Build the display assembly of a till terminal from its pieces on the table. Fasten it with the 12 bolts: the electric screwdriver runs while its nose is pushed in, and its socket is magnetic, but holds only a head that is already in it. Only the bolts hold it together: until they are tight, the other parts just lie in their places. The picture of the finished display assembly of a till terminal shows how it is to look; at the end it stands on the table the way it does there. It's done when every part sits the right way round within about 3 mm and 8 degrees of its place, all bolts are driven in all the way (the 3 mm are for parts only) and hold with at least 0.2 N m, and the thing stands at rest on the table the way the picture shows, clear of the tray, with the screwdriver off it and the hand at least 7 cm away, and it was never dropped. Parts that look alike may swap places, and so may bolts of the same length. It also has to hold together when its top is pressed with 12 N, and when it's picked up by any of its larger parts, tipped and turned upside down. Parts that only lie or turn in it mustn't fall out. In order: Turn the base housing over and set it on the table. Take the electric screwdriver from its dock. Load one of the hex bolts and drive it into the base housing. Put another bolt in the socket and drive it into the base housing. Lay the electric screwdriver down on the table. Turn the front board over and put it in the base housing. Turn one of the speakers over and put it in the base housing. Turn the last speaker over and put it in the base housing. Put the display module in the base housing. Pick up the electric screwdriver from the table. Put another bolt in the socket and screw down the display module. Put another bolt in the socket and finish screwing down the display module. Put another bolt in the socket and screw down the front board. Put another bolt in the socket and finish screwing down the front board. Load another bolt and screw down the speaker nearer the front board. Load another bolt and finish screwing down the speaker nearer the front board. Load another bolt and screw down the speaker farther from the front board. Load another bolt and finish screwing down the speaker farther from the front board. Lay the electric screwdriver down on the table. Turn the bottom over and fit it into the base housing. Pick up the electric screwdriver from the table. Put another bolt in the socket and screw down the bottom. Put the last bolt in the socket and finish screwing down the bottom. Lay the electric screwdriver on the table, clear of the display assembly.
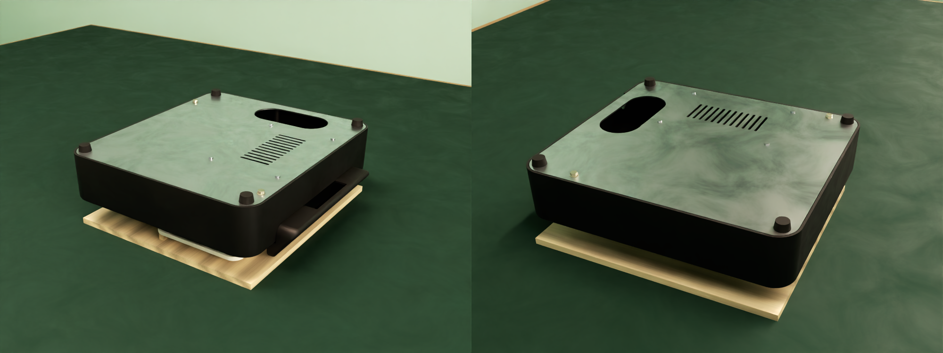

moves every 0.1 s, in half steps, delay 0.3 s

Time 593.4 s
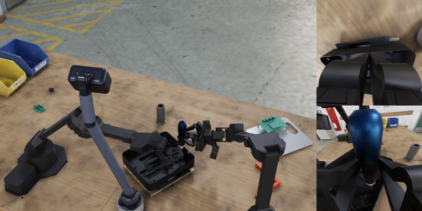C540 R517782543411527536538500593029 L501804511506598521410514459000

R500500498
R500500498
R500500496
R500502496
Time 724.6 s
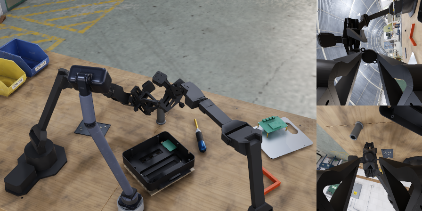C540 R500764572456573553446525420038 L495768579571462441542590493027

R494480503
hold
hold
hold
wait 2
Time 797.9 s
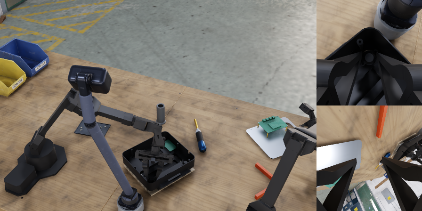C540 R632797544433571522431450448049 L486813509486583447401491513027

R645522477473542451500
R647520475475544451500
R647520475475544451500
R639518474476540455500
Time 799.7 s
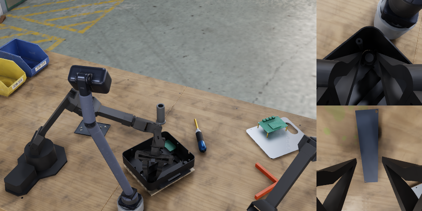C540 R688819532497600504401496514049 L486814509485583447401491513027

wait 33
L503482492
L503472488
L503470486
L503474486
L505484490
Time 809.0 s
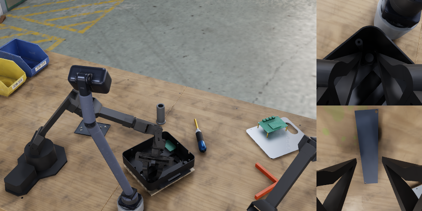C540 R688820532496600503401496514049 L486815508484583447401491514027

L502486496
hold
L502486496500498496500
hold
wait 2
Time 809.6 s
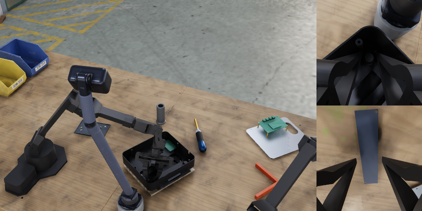C540 R688820532496600503401496514049 L486815508485583447401490513027

hold
hold
hold
hold
hold
hold
hold
L502484496
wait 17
L504486498
L506490503
L505492507
L507492509
L507494509
hold
L505494509
L507494507
L509492507500496498500
L511490507500494498500
L514488505
L514486505
L511486507
L509488507
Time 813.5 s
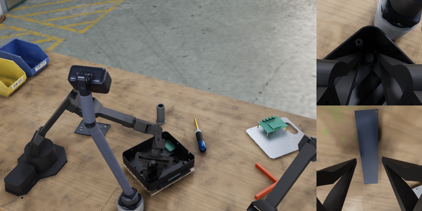C540 R688820532496600503401496514049 L486815508485583447401491513027

L509490507499500494500
L509492509499502494500
hold
L509492509498502496500
L509492509500502496500
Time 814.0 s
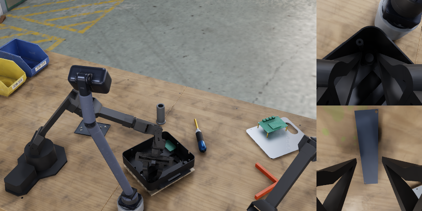C540 R688820532496600503401496514049 L486815508485583447401490512027

hold
L511490509500498498500
L510486505
L506480501500496496500
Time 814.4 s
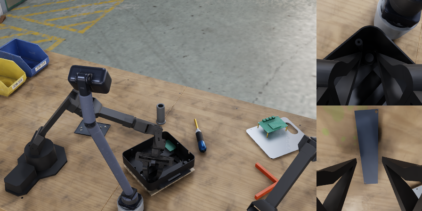C540 R688820532496600503401496514049 L486815508484583446401491514027

L504476498500496496500
L504476496
hold
hold
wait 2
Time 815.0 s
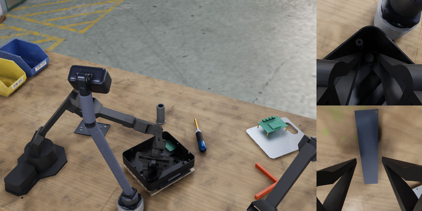C540 R688820532496600503401496514049 L486815508484583446401490513027

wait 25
L504474496
L506474497
L506478499
L508482503
L511484507
L515488510
L515488512
L513488511
L509486511
L509484511
L511482509499496494500
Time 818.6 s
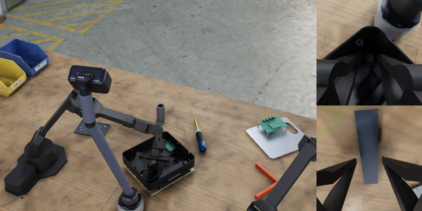C540 R688820532496600503401496514049 L486815508484583447401489513027

L511478509499494494500
L511476509501492494500
L509476509
L507476509
L505478509501498494500
L505480509501500494500
L503482506499502494500
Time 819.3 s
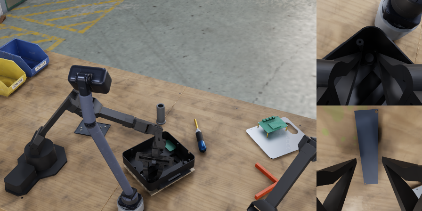C540 R688820532496600503401496514049 L486815508485583446401489512027

L503486506499504494500
L503490506
L505492507500504496500
L507492507
L511490507500500498500
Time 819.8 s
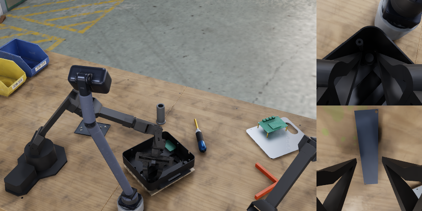C540 R688820532496600503401496514049 L486815508485583446401490513027

L512486505500498498500
L508480499500496496500
L505478494
L505476494
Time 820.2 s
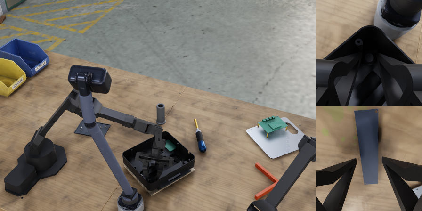C540 R688820532496600503401496514049 L486815508484583446402490514027

hold
hold
hold
hold
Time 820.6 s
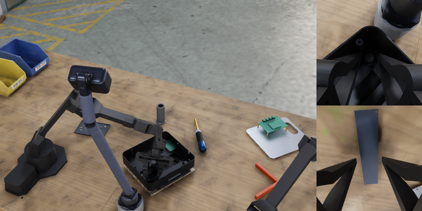C540 R688820532496600503401496514049 L486815508484583446401489513027

hold
hold
hold
hold
hold
hold
hold
hold
hold
hold
hold
R506482503
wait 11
L505474494
L506474497
L506476499
L508478501
L507480507
L509482509
L509484509
L509486507
hold
L509484509500496496500
L513482509500494496500
L513480509
L511476509499492494500
L509474509499492494500
L507476511499494494500
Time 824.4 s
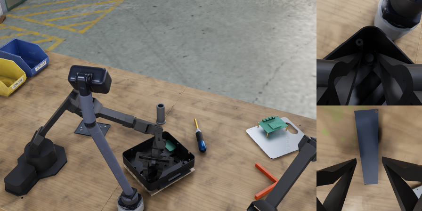C540 R688820532496600503401496514049 L486815508484583447401489513027

L505478511501498494500
L503482508501500494500
L503486506501502494500
L505490507501504494500
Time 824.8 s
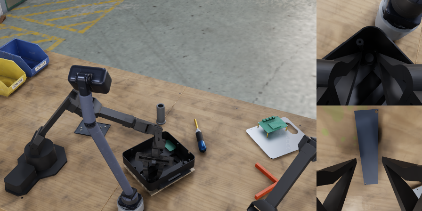C540 R688820532496600503401496514049 L486815508485583446401489511027

L507492507500504496500
L507492509500506496500
L509492509
L511488509500500496500
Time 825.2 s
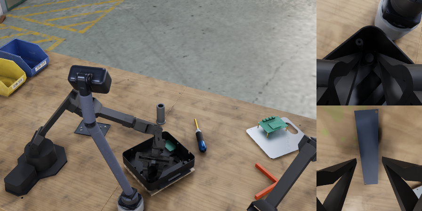C540 R688820532496600503401496514049 L486815508485583446401491513027

L511484507500496496500
L508478501
L506476497500494496500
L506474497
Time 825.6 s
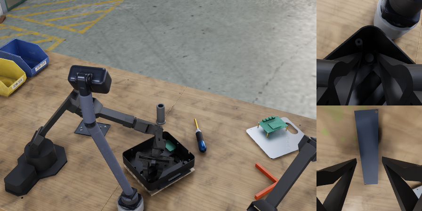C540 R688820532496600503401496514049 L486815508484583446402490515027

hold
hold
hold
hold
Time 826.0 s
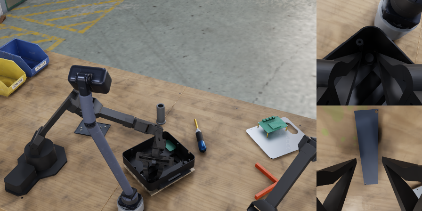C540 R688820532496600503401496514049 L486815508484583446401489513027

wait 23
L506474497
L508470497
L510470501
L509472507
L509474511
L509476513
L511480515
L511484513
L509484511
L509486507
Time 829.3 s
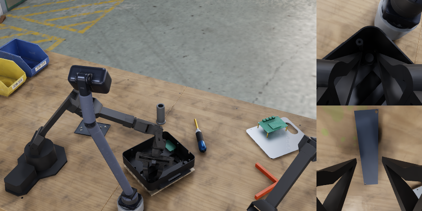C540 R688820532496600503401496514049 L486815508484583446401489513027

L507486507501498494500
L505488507501502494500
L505490509
L509492511500504496500
L511492511
L513488511500500496500
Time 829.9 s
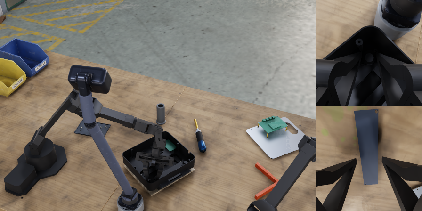C540 R688820532496600503401496514049 L486815508484583446401490514027

L513484511500498496500
L515480510500494496500
L513476509501492494500
L511476509501492494500
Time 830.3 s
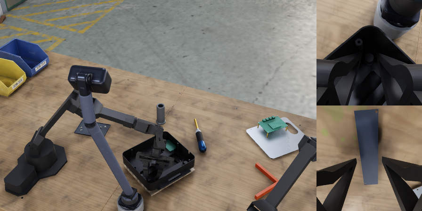C540 R688820532496600503401496514049 L486815508483583447402490515027

L509476509501490494500
L509476509501490492500
hold
L505480507499498494500
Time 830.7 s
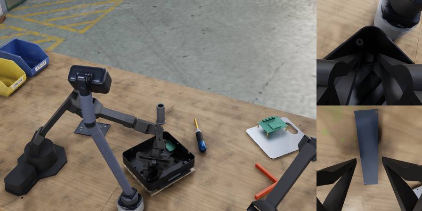C540 R688820532496600503401496514049 L486815508483583447402489513027

L504484504499500494500
L502488500499502494500
L502488498
hold
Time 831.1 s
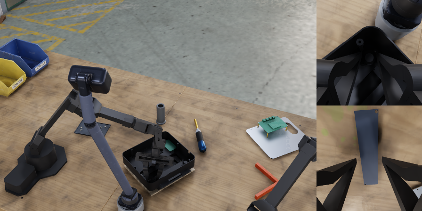C540 R688820532496600503401496514049 L487815508485583446401490511027

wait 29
L506486497
L508486497
L510486499
L512484501
L515486508
L515486510500500496500
hold
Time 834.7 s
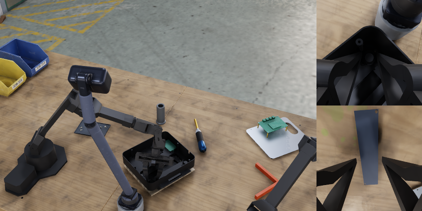C540 R688821532496600503401496514049 L487815508485583446401490512027

L513488509
L509488509501500494500
L507490511
L507492511501504494500
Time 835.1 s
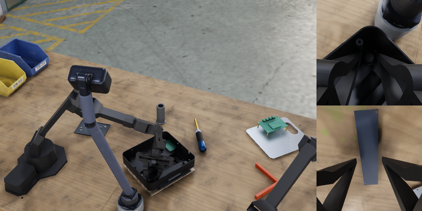C540 R688821532496600503401496514049 L487815508484583446401489513027

L509494509
L507494509500506496500
L509492507
L511490509500502496500
L511486509500498496500
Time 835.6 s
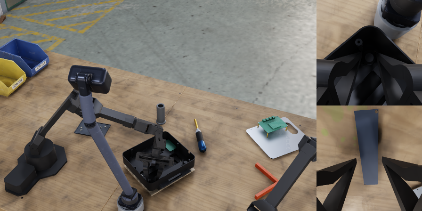C540 R688821532496600503401496514049 L487815508484583447402490515027

L513480509500496496500
L513476507500494496500
L511474507501492494500
L511474507501490494500
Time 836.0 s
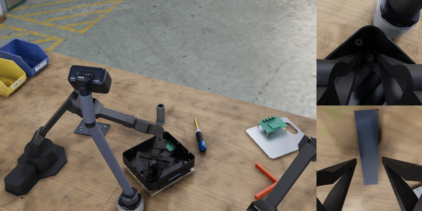C540 R688821532496600503401496514049 L487815508483583447402490516027

L509474507499490492500
L509476509499490492500
L507480511499496492500
L505486509501500494500
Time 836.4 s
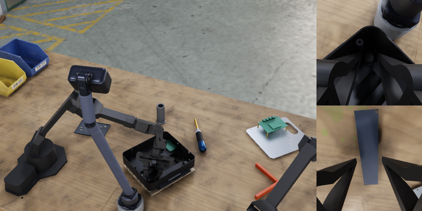C540 R688821532496600503401496514049 L487815508483583447402489513027

L502490502501502494500
L500492498500502496500
L500492498500502496500
hold
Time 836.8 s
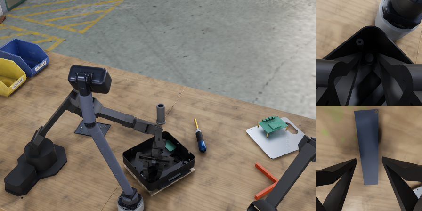C540 R688821532496600503401496514049 L487815508485583446401490512027

hold
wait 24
L500492498500500498515
L500492498500500498505
hold
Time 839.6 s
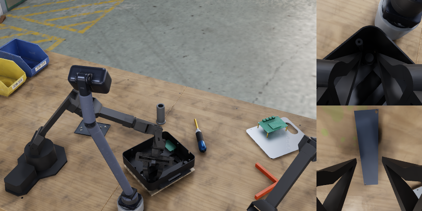C540 R688821532496600503401496514049 L487815508485583446401491513027

hold
hold
hold
hold
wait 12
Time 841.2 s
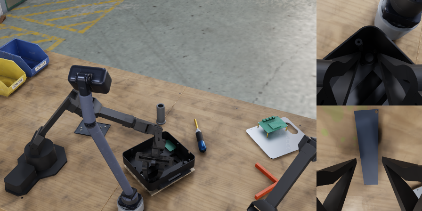C540 R688821532496600503401496514049 L486815508485583446401491513032

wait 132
L504486500500500496500
L509456511501500494500
L516424524499500490500
L518398536
L521382546
L517380552501498488500
L502392555503496488494
L475412566507490489500
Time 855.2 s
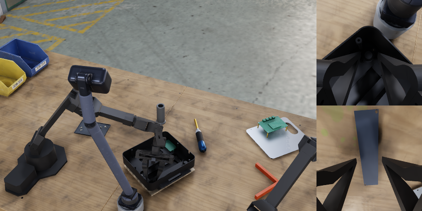C540 R688821531496600503401496515049 L487812510484583446401490514032

L448430577513482487500
L423448589517476490494
L412456594519472490500
L408464597521472490494
